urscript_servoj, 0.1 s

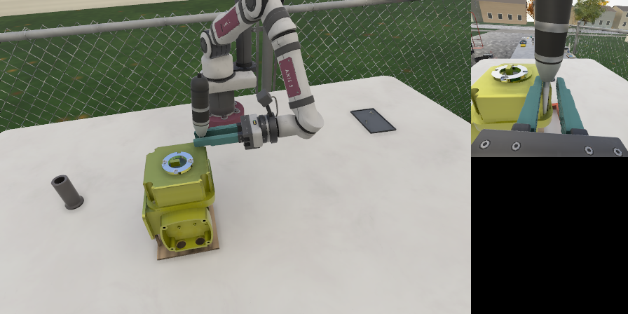R joints -17 53 94 -108 124 -71, 378 -110 206, -16 -98 -9, -99 16 -4, 22. Camera 866 -125 561, -74 15 -65, 22 97 -4
servoj([-0.3031, 0.9255, 1.6386, -1.8920, 2.1566, -1.2345])
rq_move(186)

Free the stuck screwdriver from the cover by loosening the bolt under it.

servoj([-0.2659, 0.9972, 1.4724, -1.9303, 2.3276, -1.3937])
